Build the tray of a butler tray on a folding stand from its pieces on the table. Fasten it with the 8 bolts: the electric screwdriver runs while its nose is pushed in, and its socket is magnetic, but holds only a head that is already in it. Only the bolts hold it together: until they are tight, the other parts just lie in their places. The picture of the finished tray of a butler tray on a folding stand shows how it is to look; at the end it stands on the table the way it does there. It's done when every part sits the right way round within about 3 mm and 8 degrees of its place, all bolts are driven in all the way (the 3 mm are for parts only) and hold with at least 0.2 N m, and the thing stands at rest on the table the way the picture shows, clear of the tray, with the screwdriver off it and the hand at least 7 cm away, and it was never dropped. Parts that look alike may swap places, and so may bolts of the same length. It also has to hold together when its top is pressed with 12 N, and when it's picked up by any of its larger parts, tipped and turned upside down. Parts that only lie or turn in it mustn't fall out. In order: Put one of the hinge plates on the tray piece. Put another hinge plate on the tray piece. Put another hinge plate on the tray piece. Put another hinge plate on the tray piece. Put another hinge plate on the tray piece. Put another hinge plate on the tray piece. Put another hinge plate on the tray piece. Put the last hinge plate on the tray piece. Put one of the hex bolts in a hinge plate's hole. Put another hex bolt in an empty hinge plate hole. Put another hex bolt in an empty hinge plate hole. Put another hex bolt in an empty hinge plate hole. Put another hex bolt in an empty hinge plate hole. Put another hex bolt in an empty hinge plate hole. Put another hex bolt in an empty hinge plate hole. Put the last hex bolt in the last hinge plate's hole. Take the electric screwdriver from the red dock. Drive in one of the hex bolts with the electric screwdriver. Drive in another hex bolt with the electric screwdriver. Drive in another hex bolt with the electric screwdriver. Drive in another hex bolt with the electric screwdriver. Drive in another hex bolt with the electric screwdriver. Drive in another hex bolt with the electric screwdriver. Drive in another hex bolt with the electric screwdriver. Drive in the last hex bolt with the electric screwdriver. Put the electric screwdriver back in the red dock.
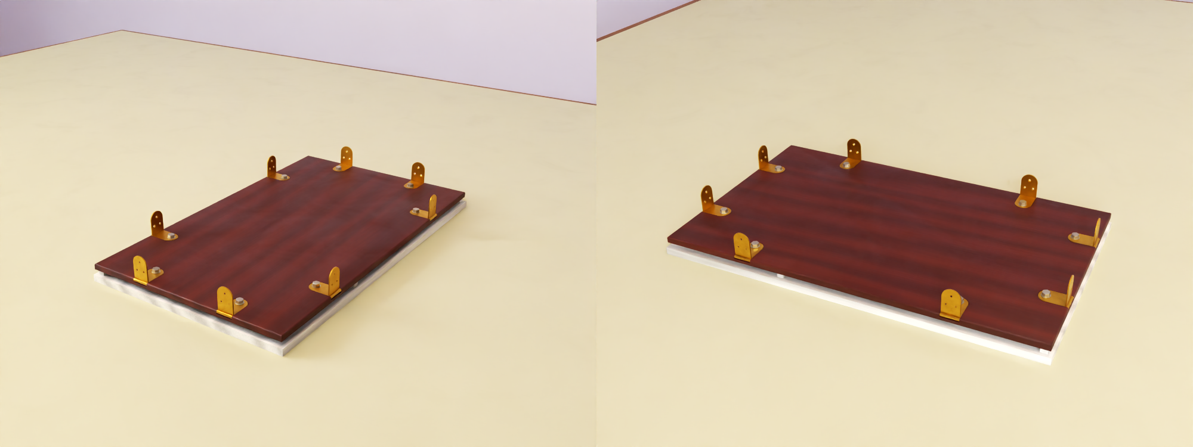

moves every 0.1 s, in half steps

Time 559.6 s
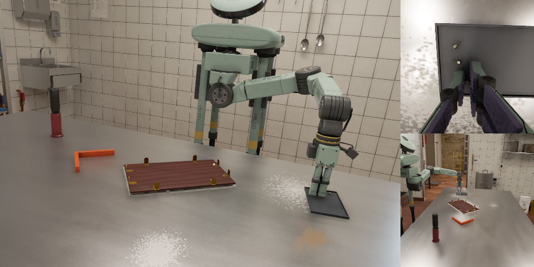C517 R596600446500600500481500402006e609529535

R493460499
R473448503500504500500
R450446505500510500500e495486498
R423454508500514500500e497500493
R406466509502514499500
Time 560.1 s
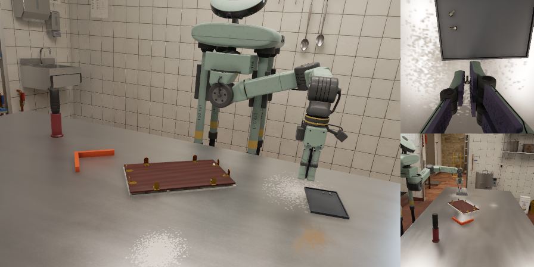C517 R583588447500600499474499404006e607525535

R396482512502514499500
R393492511501516502500e489506474
R390500510501516502500e489524466
R390502508501516502500
R392500509500514500500
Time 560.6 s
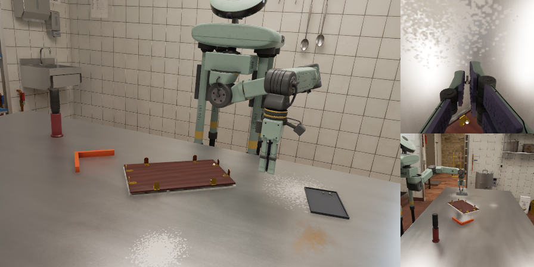C517 R554586450500600500460500408006e603526528

R393498511500514500500
R394500512501516502500
R390500514501516502500
R395500514500514500500e460502454
R395500514500514500500
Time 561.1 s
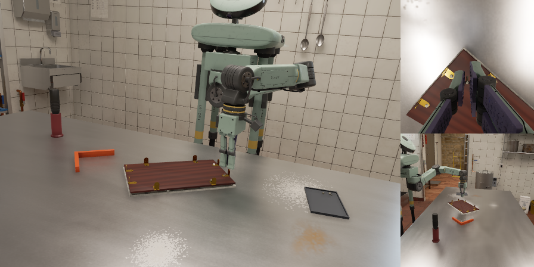C517 R526586453501600500449500414006e593524516

R395500514501516502500
R393496515501516502500
R393494515500514500500
R393496515500514500500
R390498514499516503500
